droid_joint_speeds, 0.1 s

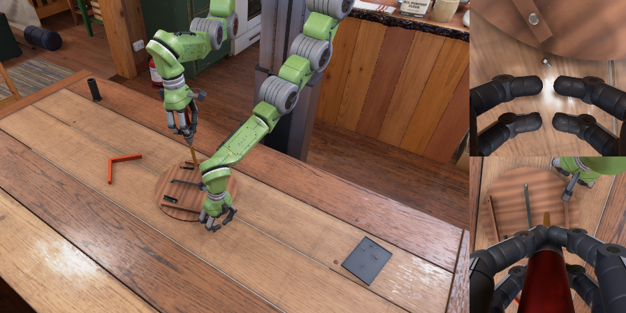R joints -18 3 87 23 64 -143 62, 528 -20 1086, -2 14 -99, 97 25 1, 0, tips 20 -5 145, 18 6 145, -18 8 145, -18 -11 146. L joints -9 24 26 24 25 -87 19, 574 118 777, -1 -1 -100, -96 27 1, 8, tips 19 12 131, 18 -12 130, -18 -12 130, -18 12 131. Torso joints 805. Base. Camera 1109 549 1710, -61 -41 -68, -56 83 0

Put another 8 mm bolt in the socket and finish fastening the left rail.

[0.00, 0.00, 0.00, 0.00, 0.00, 0.00, 0.00, 1.00, 0.000, 0.000, 0.000, 0.000, 0.000, 0.000, 0.000, 0.000, 0.000, 0.000, 0.000, 0.000, -0.04, 0.18, -0.22, -0.11, -0.06, 0.18, 0.04, 0.93, 0.000, 0.000, 0.000, 0.000, 0.000, 0.000, 0.000, 0.000, 0.000, 0.000, 0.000, 0.000, 0.000, 0.000, 0.000, 0.00]
